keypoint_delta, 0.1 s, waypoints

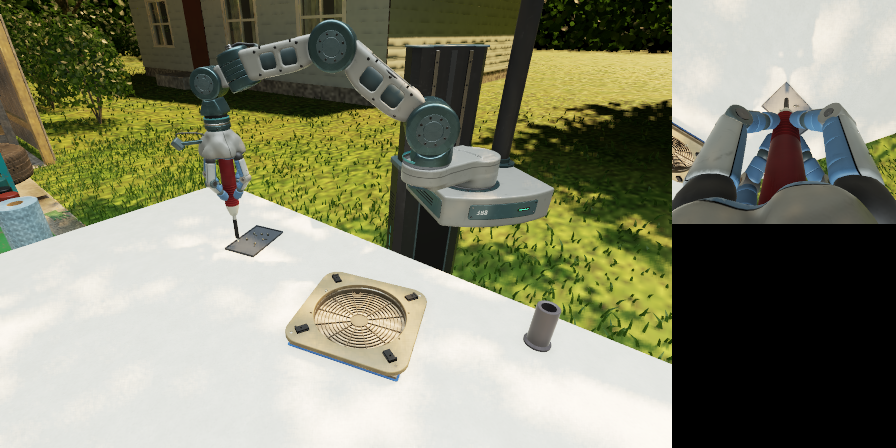R -275 354 854, 3 100 -2, 41 0 91, 27, tips 0 -21 156, 24 0 156, 0 25 156, -23 0 157. Base. Camera 523, 0 47 88, 100 0 0

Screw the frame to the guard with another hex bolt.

R519485481505500513493500487t501520489i461500472m505463476r538499474 B500500499
